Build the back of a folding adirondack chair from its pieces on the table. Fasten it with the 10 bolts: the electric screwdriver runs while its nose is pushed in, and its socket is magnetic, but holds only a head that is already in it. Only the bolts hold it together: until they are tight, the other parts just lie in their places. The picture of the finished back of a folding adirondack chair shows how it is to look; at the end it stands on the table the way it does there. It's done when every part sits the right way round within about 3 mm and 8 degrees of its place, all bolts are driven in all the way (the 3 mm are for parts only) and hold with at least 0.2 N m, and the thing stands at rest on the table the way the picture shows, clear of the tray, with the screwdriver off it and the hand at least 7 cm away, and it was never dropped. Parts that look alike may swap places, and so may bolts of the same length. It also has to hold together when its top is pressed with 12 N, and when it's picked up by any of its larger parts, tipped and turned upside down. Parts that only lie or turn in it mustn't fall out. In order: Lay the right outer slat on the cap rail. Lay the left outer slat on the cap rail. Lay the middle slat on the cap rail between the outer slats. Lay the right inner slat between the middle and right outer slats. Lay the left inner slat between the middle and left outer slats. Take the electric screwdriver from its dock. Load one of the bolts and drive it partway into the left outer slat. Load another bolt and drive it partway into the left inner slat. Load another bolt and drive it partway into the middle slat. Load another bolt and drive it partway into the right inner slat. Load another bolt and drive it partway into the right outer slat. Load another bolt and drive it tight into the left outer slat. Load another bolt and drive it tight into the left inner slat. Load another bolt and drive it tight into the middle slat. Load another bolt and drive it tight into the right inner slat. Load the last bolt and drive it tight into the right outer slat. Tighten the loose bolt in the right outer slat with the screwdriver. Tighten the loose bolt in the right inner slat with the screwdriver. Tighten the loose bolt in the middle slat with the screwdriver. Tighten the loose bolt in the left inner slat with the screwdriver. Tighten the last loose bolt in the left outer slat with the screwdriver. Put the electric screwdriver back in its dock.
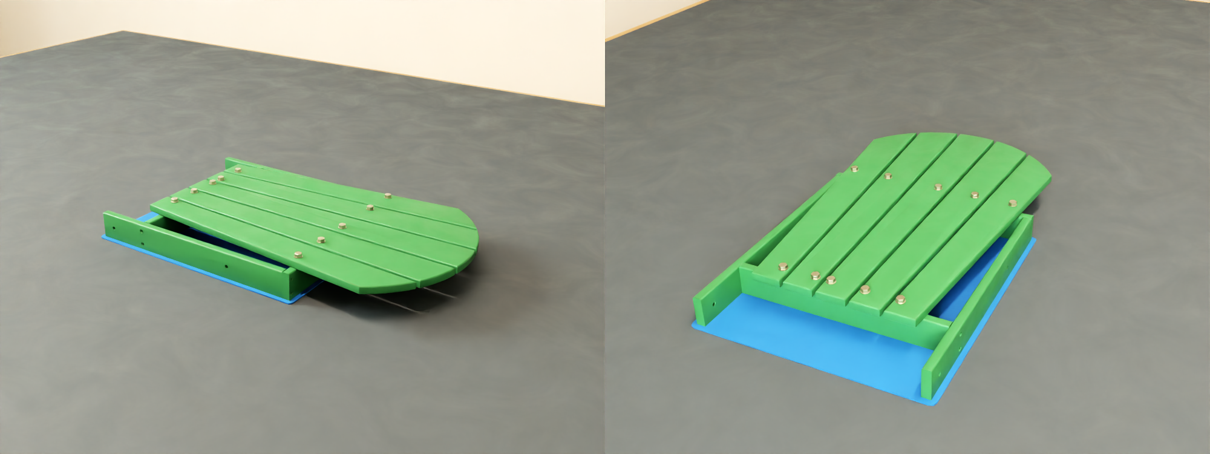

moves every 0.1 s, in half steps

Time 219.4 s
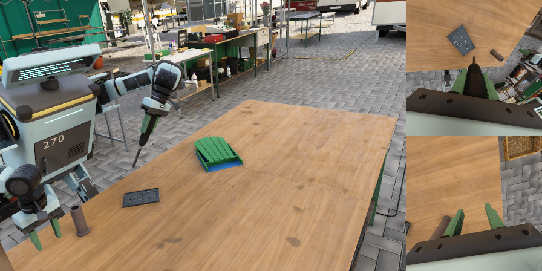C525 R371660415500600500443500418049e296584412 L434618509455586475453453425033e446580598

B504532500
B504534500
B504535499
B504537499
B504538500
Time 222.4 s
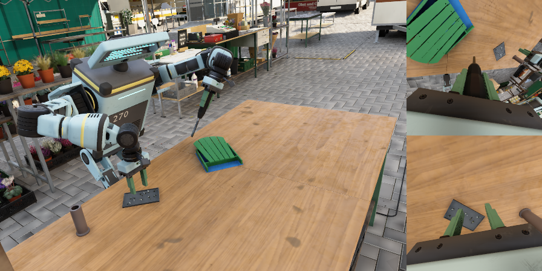C525 R426660475500600500442500418049e352584473 L489618570455586475453453425033e502580659

hold
hold
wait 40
R499500504500502500460 L500502500
R496502510500508500500 L501514501
R494504522500516500500 L501524501
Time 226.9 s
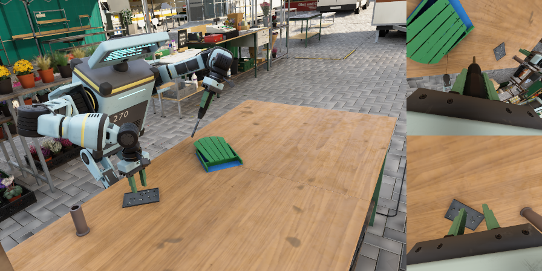C525 R425660476500600500440500420030e351584473 L489620570455586475453453425033e502580660

R491508540500528500500 L501526501
R487512556500540500500 L500520500
R482514567500550500500 L499510501
R479516573500554500500
R480516576500554500500e507494501
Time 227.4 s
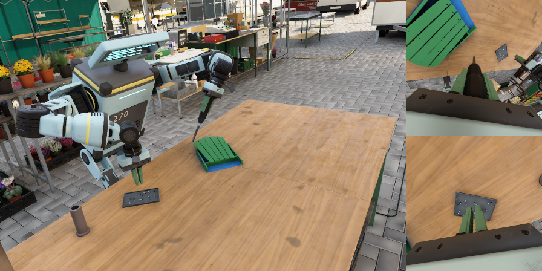C525 R421663491500600500414500448007e351585473 L489624570455586475453453425033e502583660

R481518572500552500500
R485522562500544500500
R487528547500534500500
R494528527501522499500
R496526513501510499500
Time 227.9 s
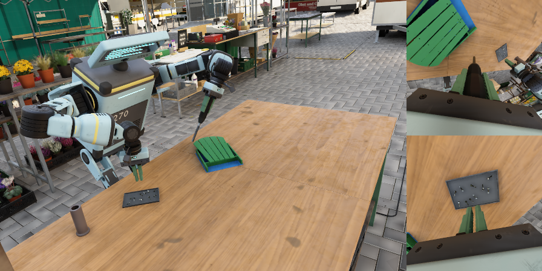C525 R418670506500600500402500482007e354586473 L489625570455586475453453425033e502582660

R499520504500504500500
R500512503
hold
hold
hold
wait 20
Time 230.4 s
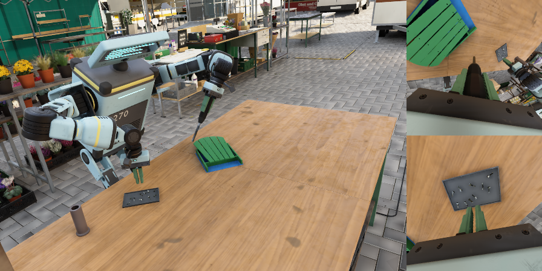C525 R418673507500600500401500484007e355587473 L489624570455586475453453425033e502582660

R499500499500498500500
R499502499500494500500
R498502496500488500500
R497502492500476500500
R495502487500464500500e484514497
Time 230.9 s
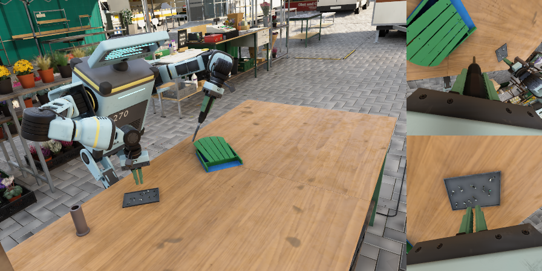C525 R417673505500600500405500470007e354587473 L489624570455586475453453425033e502582660

R494502483500454500500
R492504482500448500500
R493502480500446500500
R491504481500446500500
R492504482500446500500
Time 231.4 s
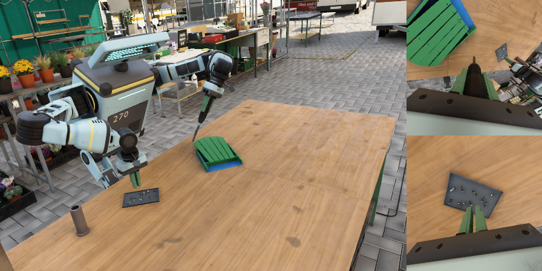C525 R415674500500600500430500428007e350590472 L489624570455586475453453425033e502583660

R492506482500448500500e492498500
R495512485500456500500
R497518489500466500500
R495524493500478500500
R498524496500488500500e501518499
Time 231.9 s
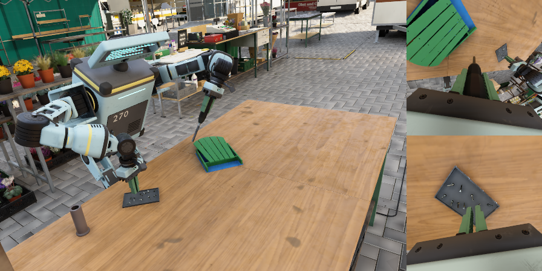C525 R414679497500600500457500410007e348591472 L489624570455586475453453425033e502583660

R499520499
R500514500e499518499
R501506499499500499500
R500502500
hold
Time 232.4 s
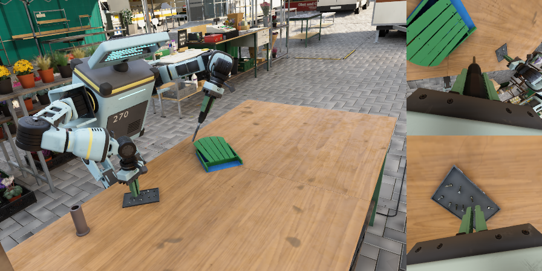C525 R414681497500600500458500409007e348595472 L489624570455586475453453425033e502583660

hold
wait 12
R501504499
R506506497
R508508497500502500500
R507508498
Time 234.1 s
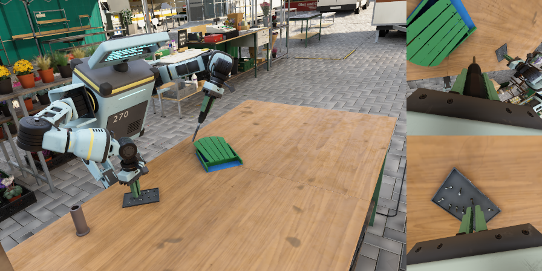C525 R415682496500600500457500410007e349595472 L489624570455586475453453425033e502583660

R507508498
R506508497
R506508497500502500500
R504510498
R501510501
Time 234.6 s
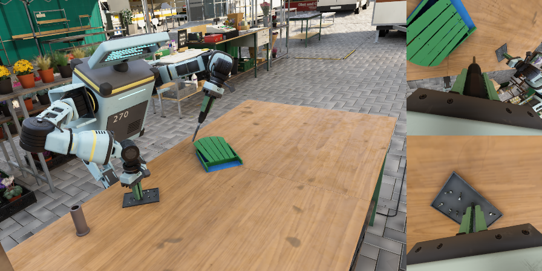C525 R417685496500600500456500410007e351596472 L489624570455586475453453425033e502583660

R499510501
R500508500
R500506500
R500504500
R499504501
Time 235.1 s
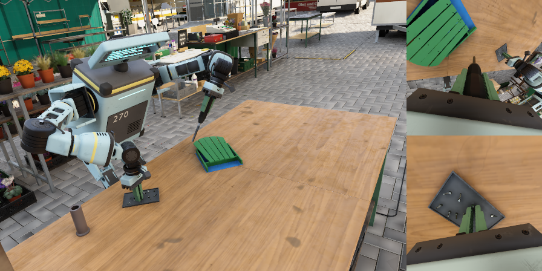C525 R417687496500600500456500410007e352597472 L489624570455586475453453425033e502583660

R500504500
R500500500
hold
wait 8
R500500500500500500493
hold
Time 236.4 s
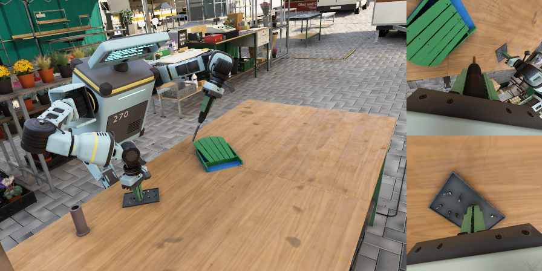C525 R417687496500600500456500410003e352597472 L489624570455586475453453425033e502583660

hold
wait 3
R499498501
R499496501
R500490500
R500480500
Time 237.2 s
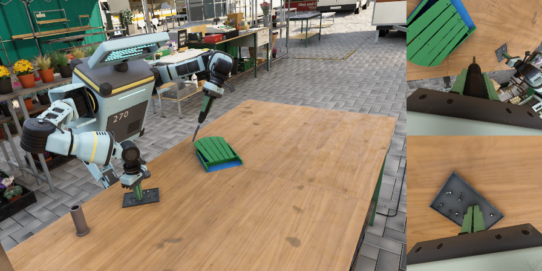C525 R417686496500600500456500410002e352597472 L489624570455586475453453425033e502583660

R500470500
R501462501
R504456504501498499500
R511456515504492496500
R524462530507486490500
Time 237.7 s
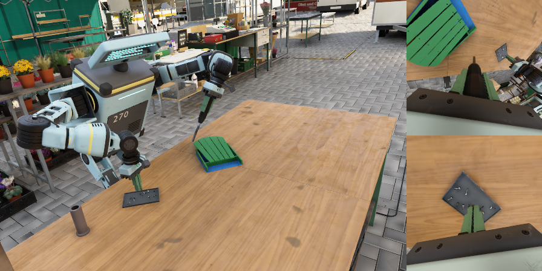C525 R418674498503600502460503408002e349593472 L489624570455586475453453425033e502583660

R541472550509478481500e513490501
R553478567510470474500
R560482576511466470500
R566484582510464466500
R565486580508464464500e536508503
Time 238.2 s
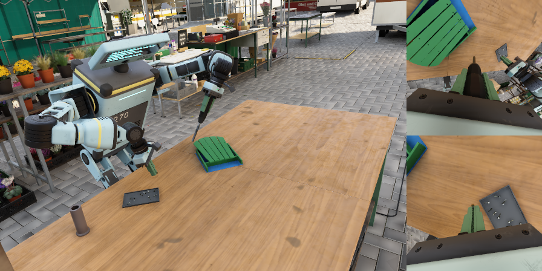C525 R434669518526595515491517402002e355594472 L489624570455586475453453425033e502583660

R563484582507464463500 Le500496500
R563482582504464463500e540514507
R566478582501466460500
R565488580501468460500e546530509
R568482580499470459500
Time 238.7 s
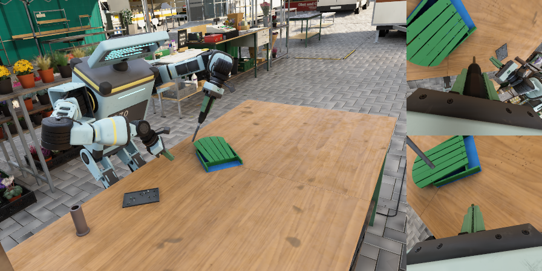C525 R452664540550581529529515406002e367597474 L489625570455586475453453425033e502582660

R565482578498472458500e550534513
R560484574497474459500
R555488564496480466500
R549494550497486476500
R537504534498492487500e535522518
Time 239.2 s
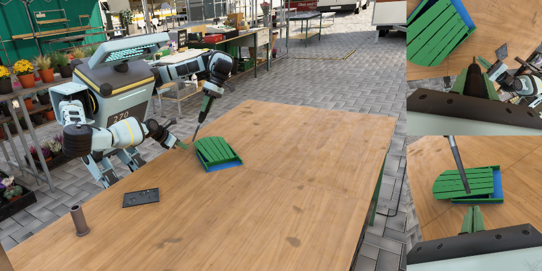C525 R466661557565565538549501413002e380607479 L489624570455586475453453425033e502583660

R525506520498498493500
R515506511
R509506505500500500500
hold
R500500500
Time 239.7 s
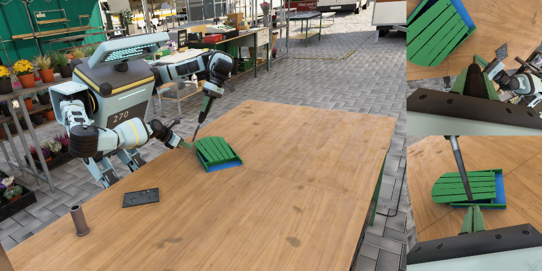C525 R470662559566564538550500413002e384609481 L489624570455586475453453425033e502583660

hold
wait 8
L499500499
L499502499
L497504497
L496504499
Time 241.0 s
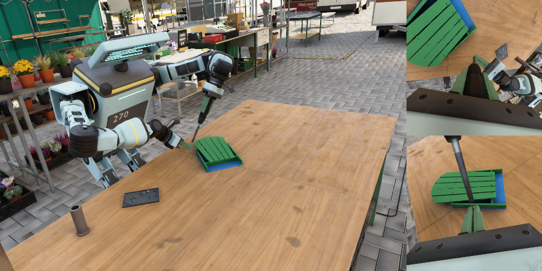C525 R470662559566564538550500413002e384609481 L489625569455586475453453425033e502583660

R500498500 L497502500
hold
hold
hold
Le504520498
hold
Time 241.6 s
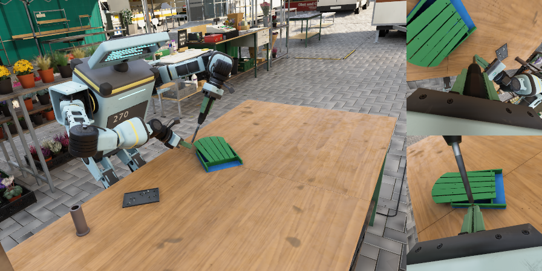C525 R470662559566564538550500413002e384609481 L488626569455586475453453425033e503585660

hold
L499500499
L497504497
L494508497
L494508497
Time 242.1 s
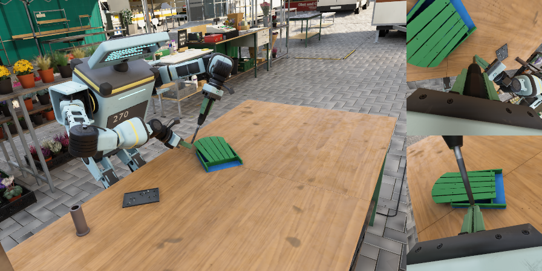C525 R470662559566564538550500413002e384609481 L488627569455586475453453425033e503586660

L494508497
L494510497
hold
hold
L497506500
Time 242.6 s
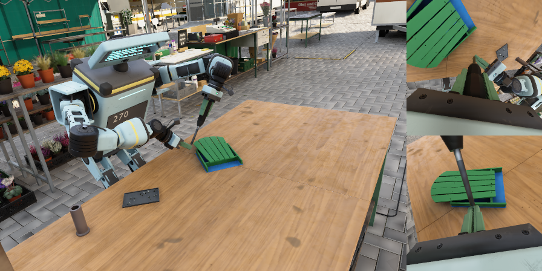C525 R469663559566565537549500413002e384609481 L487628569455586474453453425033e503587659

hold
L496506499
L494506500
L493506499
L494504497
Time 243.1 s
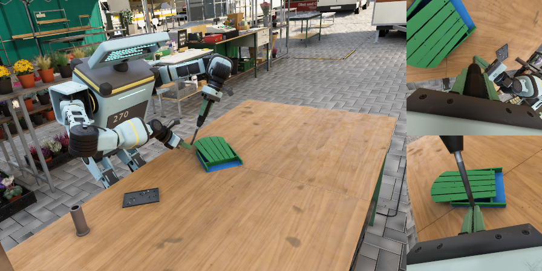C525 R469663559566565537549500413001e384609481 L487628569455586474453453425033e503587660

hold
L496506496
hold
L497506497
L499506499
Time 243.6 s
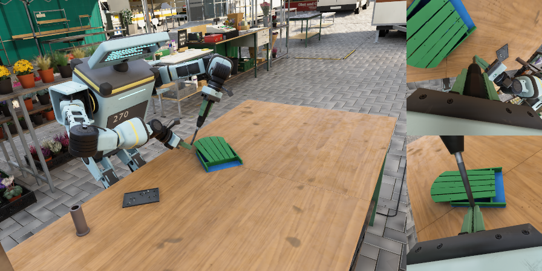C525 R469663558566565537549500413002e384609481 L487629568455586475453453425033e503587659

L497506500
L499502501
L500498503
L499498501
hold
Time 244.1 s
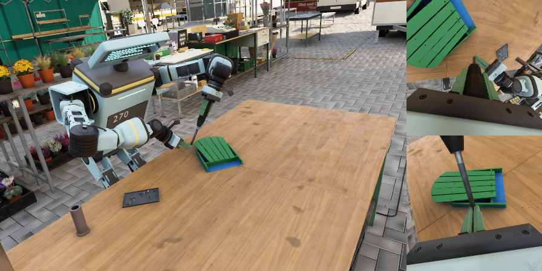C525 R469663559566565538549500413002e384609481 L487628569455586474453453425033e503587659

hold
hold
Le506586487
hold
hold
hold
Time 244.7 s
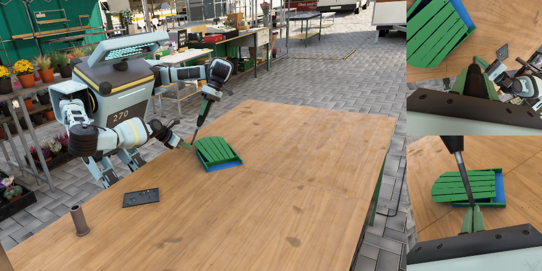C525 R469663559566565538550500413002e384609481 L487628569455586474453453425033e504597658

hold
hold
hold
R501496501
R501498501501500499520
hold
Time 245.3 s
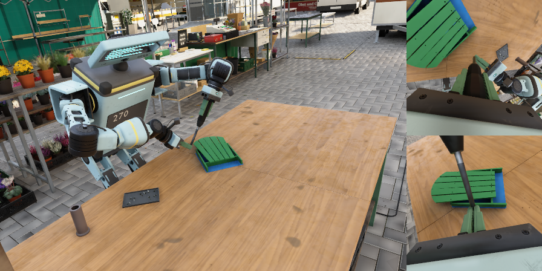C525 R469663559566565538549500413010e384609481 L487628569455586475453453425033e504597658

hold
hold
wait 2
R497498500 L501496501
R494496497 L504492501
R491494495 L509486502
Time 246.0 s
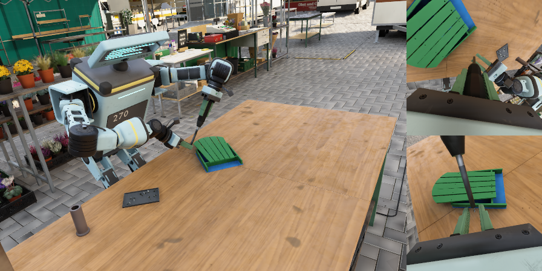C525 R469662559566564538550500413022e383609481 L487628569455586475453453425033e504598658

R490494491499500501500 L514478505501500499500
R500498492497502503478 L523478505503500494500
R520506496497504506500 L534484498506500487500
R547516505496504510500e552484523 L545498489512500481500
R570524512494504513500 L554508482517500472500
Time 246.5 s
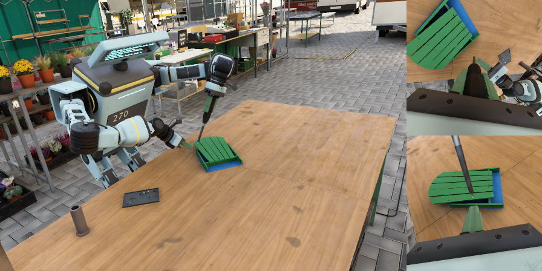C525 R473663558564568535548500412000e388606483 L495625568463591479449462423033e504593654

R580530516492506515500 L561518480518500468500
R583528516494506513500e581488560 L564520477518500465500e490468448
R577532513492506512500 L560524476518500465500
R566532511493506510500 L553522478515500468500
R549530509496504507500 L542522484512500475500
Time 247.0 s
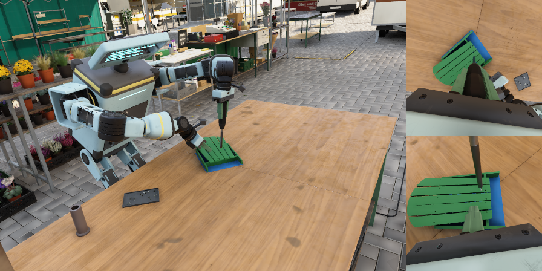C525 R494671562557577527543500410000e408604498 L511631562492600496442492419033e501588640

R529530504497504503500 L528520490509500484500
R513524501499502501500 L514516494505500491500
R503516500 L504510496
R500508500
R499506501 L499500501
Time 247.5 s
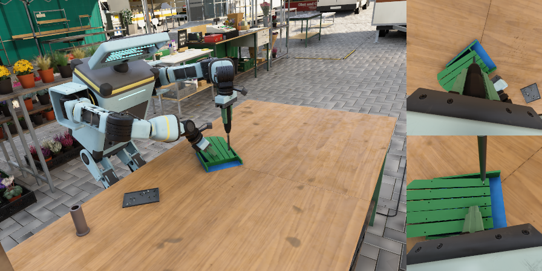C525 R498677562556579526542500409000e411608502 L515635561500600500442500419033e501588636

R500504500
hold
hold
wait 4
R500502500
R500504500e502496504
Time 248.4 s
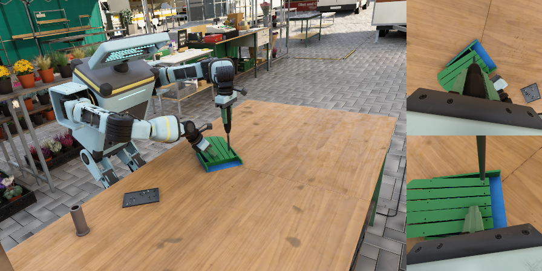C525 R498678562556579526542500409000e411608502 L515635561500600500442500419033e501588636

R499506501
R499506501
R499510501
R500500500
hold
hold
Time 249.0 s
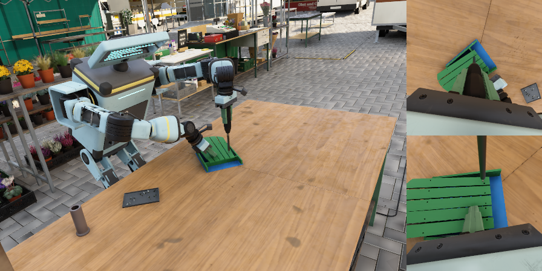C525 R498678562556579526542500409000e411608502 L515635561500600500442500419033e500588636

hold
hold
hold
hold
hold
R500502500
hold
R500504500
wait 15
L504504498
L507510498
L506512497
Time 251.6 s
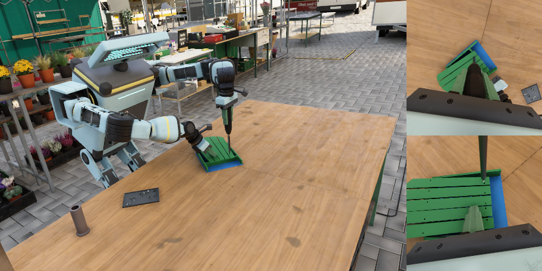C525 R498678562556579526542500409000e411608502 L516637561500600500442500419033e501588636

L504510498
L501508499
hold
L500500500
L500500500
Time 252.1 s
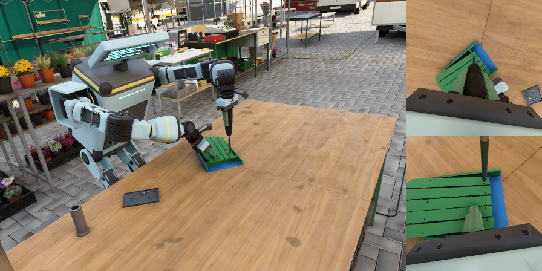C525 R498678562556579526542500409000e411608502 L516638560500600500442500419033e501589636

L500502500
L500502500
L500502500
L500502500
L500502500
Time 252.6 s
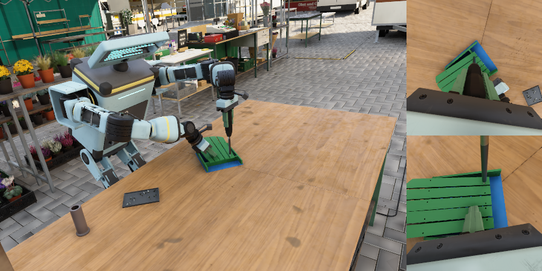C525 R498678562556579526542500409000e411608502 L516640560500600500442500419033e501590636

hold
L500500500
L500502500
L500502500
L500502500
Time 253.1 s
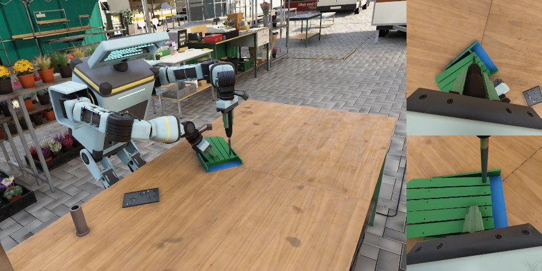C525 R498678562556579526542500409000e411608502 L516640560500600500442500419033e501590636

L500502500
L500502500
L500502500
L500502500
L500502500
L500504500
hold
L500502500
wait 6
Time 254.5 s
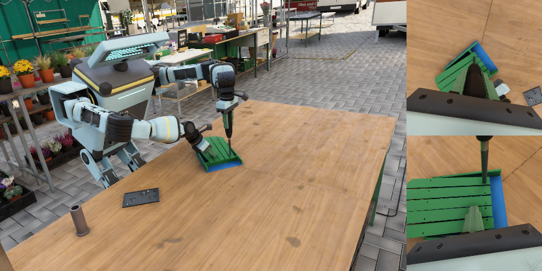C525 R498678562556579526542500409000e411608502 L516641560500600500442500419033e501591636

Le501550496
hold
hold
hold
L499500501
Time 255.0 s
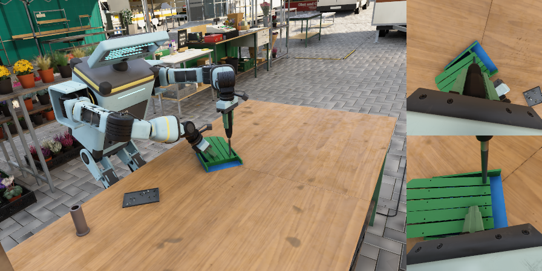C525 R498678562556579526542500409000e411608503 L516641560500600500442500419033e501597636

hold
L497500500
L499500499
L500500497
L503500497
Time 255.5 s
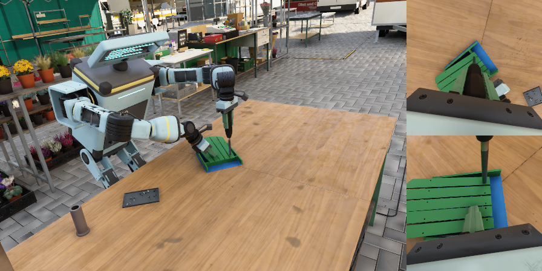C525 R498678562556579526542500409000e411608503 L516641560500600500442500419033e501597635

hold
L503500500
L503500503
hold
L500500503
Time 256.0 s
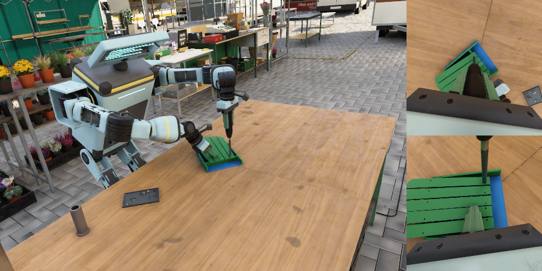C525 R498678562556579526542500409000e411608503 L516641561499600500442499419033e501597636

L497500503
L496500502
L496500499
L497500497
hold
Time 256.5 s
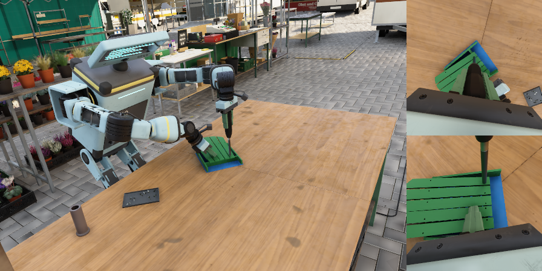C525 R498678562556579526542500409000e411608503 L515641560501600500442500419033e501597636

L499502499
hold
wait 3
Le500520497
hold
hold
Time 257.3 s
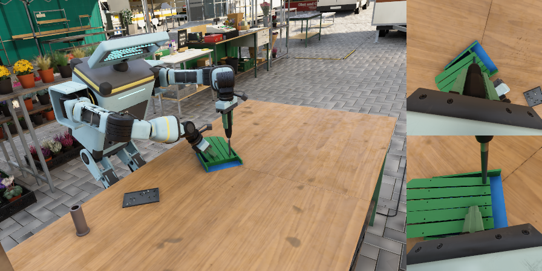C525 R498678562556579526542500409000e411608502 L515641560501600500442501419033e501599635

hold
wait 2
L504504501
L504506501
L504506501
L503506500
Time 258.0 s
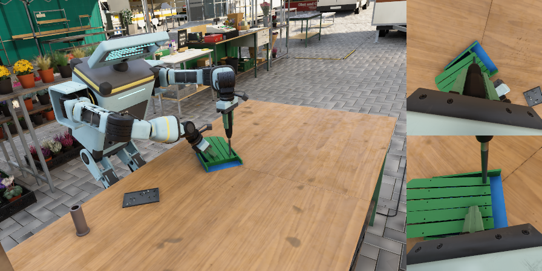C525 R498678562556579526542500409000e411608502 L516641560500600500442500419033e501599635

hold
L500508500
hold
hold
hold
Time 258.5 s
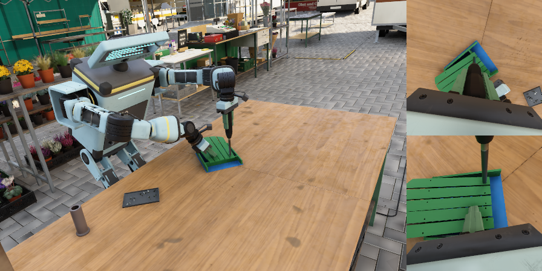C525 R498678562556579526542500409000e411608502 L516642560500600500442500419033e501599635

hold
hold
L501508501
hold
hold
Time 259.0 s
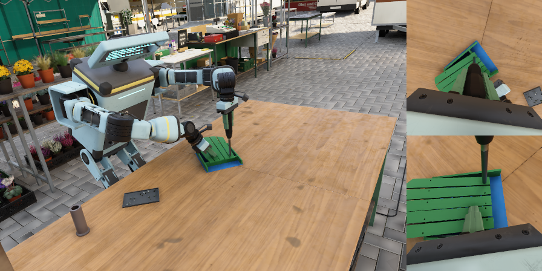C525 R498678562556579526542500409000e411608502 L516642561500600500442500419033e501600635

hold
hold
hold
hold
hold
